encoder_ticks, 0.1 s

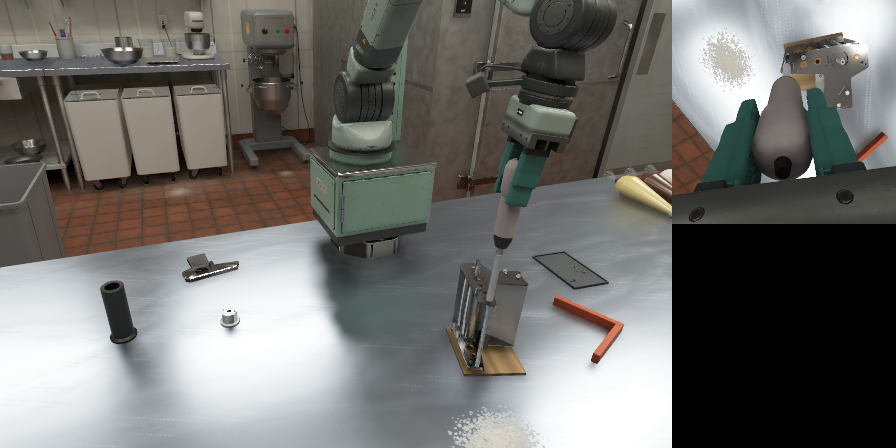R joints 4 30 11 87 -14 67 -59, 510 -24 343, -5 -13 -99, -94 33 0, 35. Camera 975 -466 579, -84 32 -44, 35 94 1
2092,2394,2176,3037,1890,2811,1378,35

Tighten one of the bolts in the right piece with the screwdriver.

2090,2395,2175,3036,1887,2814,1380,0
